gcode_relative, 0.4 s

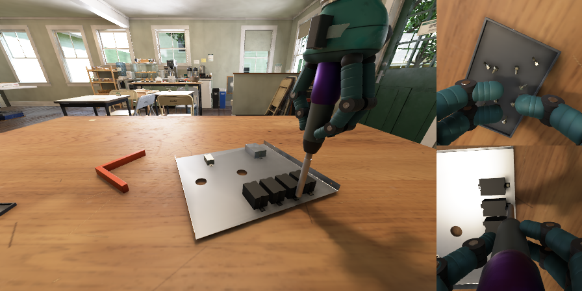R 431 -154 161, 2 -1 -100, -94 -35 -1, 20, tips 0 -19 145, 12 18 146, -12 18 147. L 367 445 56, 8 3 -100, -92 -39 -8, 10, tips 0 14 129, 12 -13 131, -12 -13 130. Base. Head 0 24. Camera 194 0 232, 91 0 -41, 0 -100 0

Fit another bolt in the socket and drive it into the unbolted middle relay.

T1 G91 G1 X1.1 Y0.9 Z0.9 A0.0 B0.0 C0.0 S4.5
T2 G91 G1 X0.1 Y-0.1 Z-1.0
